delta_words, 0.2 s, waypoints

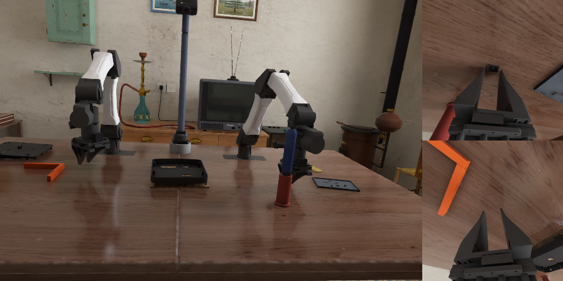R -428 340 995, 1 100 1, 55 -1 84, 31. L 302 372 1006, 0 100 0, 98 0 19, 30. Camera 386, 2 23 97, 100 -7 0

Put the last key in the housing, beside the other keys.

R right 0 L down 1 tipaway 0
